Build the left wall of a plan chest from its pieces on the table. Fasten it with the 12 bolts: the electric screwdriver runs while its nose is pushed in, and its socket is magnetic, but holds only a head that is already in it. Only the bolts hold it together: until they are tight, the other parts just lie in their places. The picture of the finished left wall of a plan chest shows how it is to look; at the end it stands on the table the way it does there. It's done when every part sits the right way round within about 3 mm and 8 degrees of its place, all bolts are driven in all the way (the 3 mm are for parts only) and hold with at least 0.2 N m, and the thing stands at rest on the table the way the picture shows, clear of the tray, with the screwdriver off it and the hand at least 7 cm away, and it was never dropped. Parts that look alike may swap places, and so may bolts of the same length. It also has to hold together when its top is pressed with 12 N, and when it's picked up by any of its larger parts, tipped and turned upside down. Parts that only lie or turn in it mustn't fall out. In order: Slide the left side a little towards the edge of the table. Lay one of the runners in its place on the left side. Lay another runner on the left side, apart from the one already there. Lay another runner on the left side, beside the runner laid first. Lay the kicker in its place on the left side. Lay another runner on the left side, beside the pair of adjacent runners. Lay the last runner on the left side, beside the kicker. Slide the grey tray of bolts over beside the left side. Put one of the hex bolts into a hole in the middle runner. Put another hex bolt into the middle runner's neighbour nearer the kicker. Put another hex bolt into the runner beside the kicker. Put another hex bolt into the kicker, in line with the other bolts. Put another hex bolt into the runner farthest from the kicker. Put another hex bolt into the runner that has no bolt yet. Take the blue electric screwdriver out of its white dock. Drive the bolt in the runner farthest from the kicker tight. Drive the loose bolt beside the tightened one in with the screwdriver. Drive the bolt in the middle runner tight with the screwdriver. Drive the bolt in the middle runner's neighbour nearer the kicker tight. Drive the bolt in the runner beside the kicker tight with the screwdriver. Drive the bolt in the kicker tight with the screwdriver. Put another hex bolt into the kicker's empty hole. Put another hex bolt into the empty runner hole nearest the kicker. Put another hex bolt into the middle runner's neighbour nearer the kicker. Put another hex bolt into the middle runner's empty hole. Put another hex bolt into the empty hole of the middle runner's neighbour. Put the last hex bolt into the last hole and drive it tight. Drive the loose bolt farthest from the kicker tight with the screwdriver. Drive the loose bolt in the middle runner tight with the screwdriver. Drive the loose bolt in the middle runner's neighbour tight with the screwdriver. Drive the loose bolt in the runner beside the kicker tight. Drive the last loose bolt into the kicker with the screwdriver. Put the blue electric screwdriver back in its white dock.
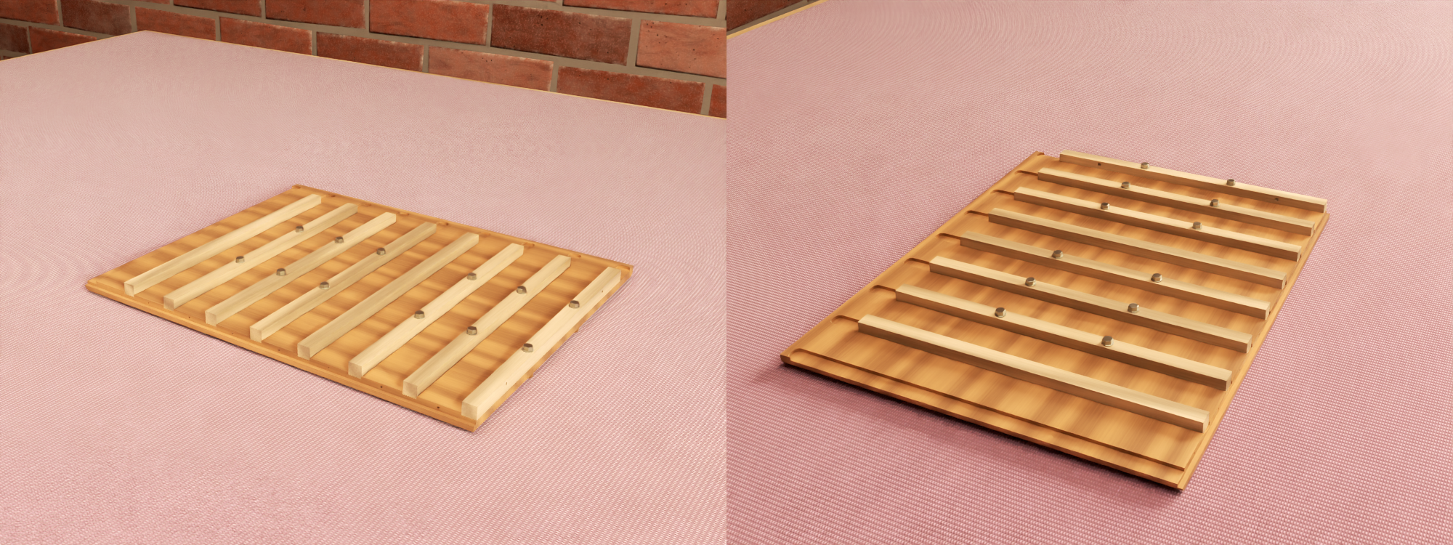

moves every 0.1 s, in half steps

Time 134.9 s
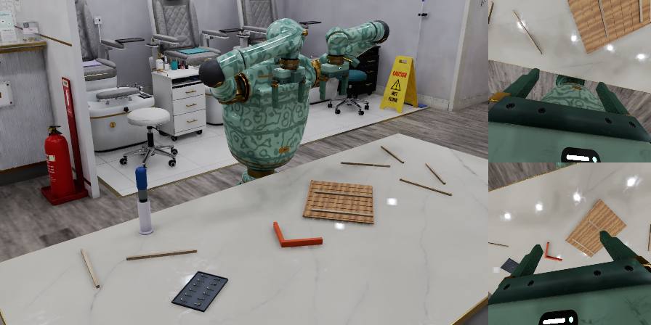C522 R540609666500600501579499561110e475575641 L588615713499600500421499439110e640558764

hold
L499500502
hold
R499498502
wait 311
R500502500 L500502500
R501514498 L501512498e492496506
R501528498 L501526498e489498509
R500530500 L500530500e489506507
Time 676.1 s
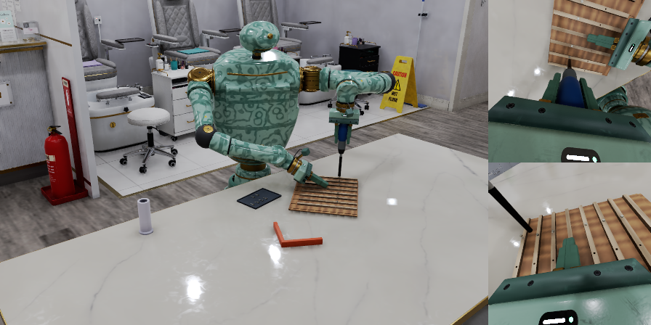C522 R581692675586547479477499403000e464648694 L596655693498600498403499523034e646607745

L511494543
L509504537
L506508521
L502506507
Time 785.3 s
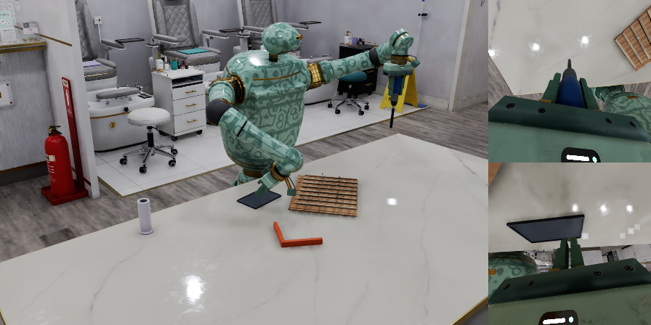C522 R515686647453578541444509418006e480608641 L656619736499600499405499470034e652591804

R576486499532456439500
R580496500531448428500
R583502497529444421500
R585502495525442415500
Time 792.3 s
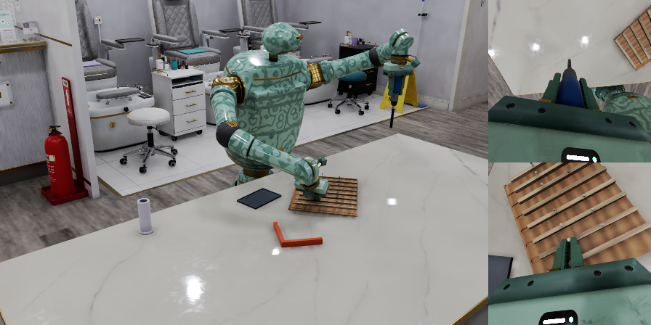C522 R568693648531575558588501452006e488629644 L656619736499600499405499470034e652591804

R499502502
hold
hold
hold
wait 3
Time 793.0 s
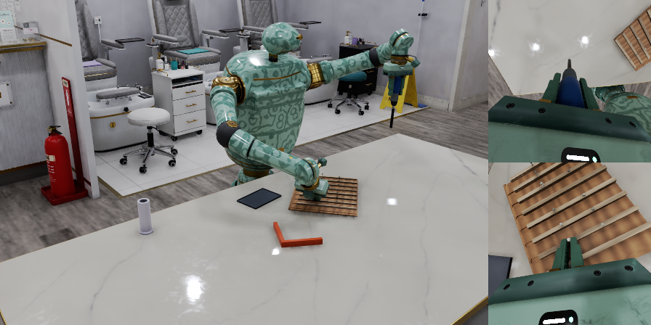C522 R568693648531575558588501452006e488629644 L656619736499600499405499470034e652591804

hold
hold
hold
hold
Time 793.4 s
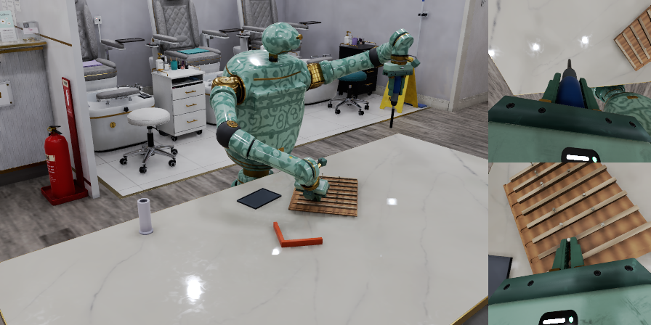C522 R568693648531575558588501452006e488629644 L656619736499600499405499470034e652591804

hold
hold
hold
hold
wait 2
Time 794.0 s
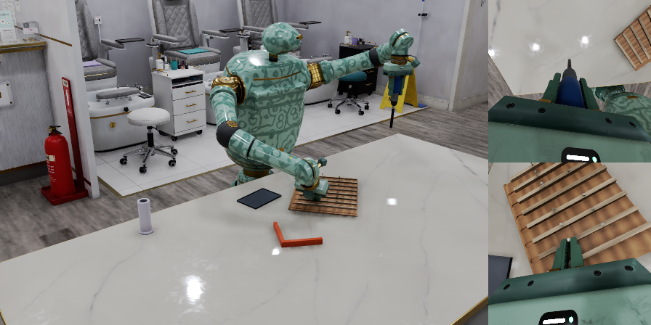C522 R568693648531575558588501452006e488629644 L656619736499600499405499470034e652591804

hold
hold
hold
hold
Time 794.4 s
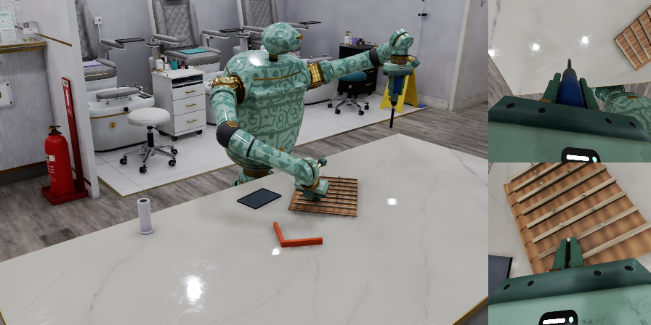C522 R568693648531575558588501452006e488629644 L656619736499600499405499470034e652591804

hold
hold
hold
hold
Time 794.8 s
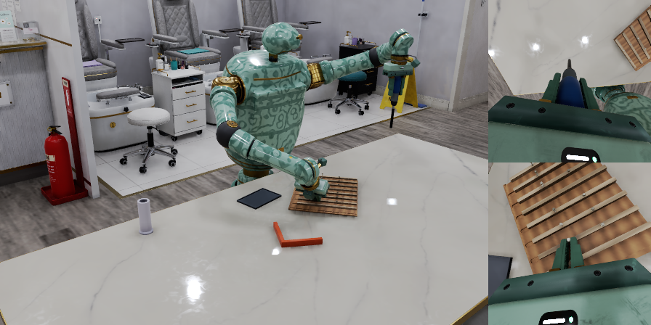C522 R568693648531575558588501452006e488629644 L656619736499600499405499470034e652591804

hold
hold
hold
hold
hold
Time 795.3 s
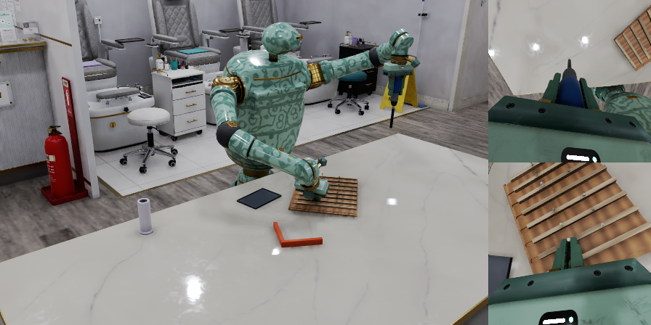C522 R568693648531575558588501452006e488629644 L656619736499600499405499470034e652591804

hold
hold
hold
hold
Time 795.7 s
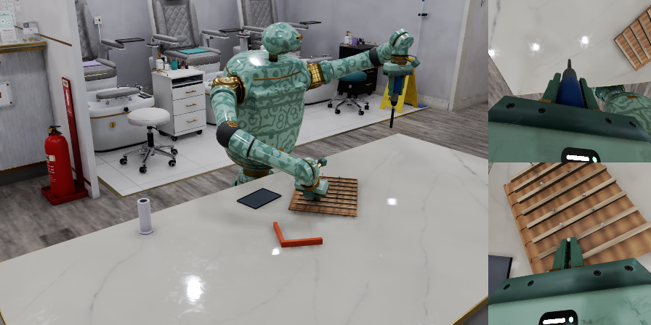C522 R568693648531575558588501452006e488629644 L656619736499600499405499470034e652591804

hold
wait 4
R497502501
hold
R497502501502500501514
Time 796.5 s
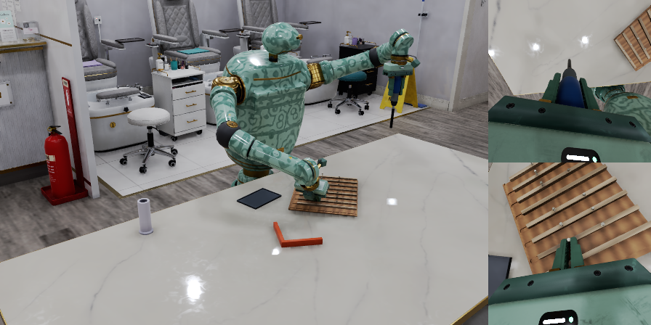C522 R568693648531575558588501452007e488629644 L656619736499600499405499470034e652591804

R497500501502500501507
hold
R499498502
R499492502
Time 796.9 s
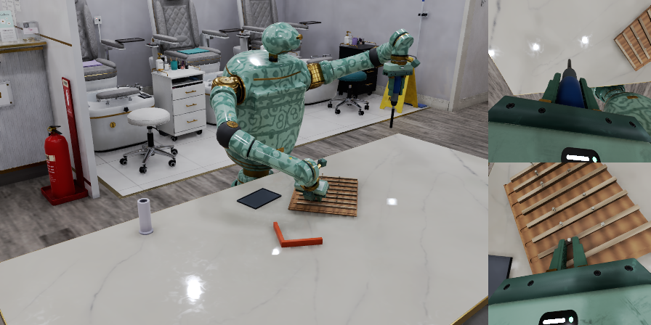C522 R568693649531575559588502452013e488629644 L656620736499600499405499470034e652591804

R499478504
R499464502
R508462507
R522464515500502500500
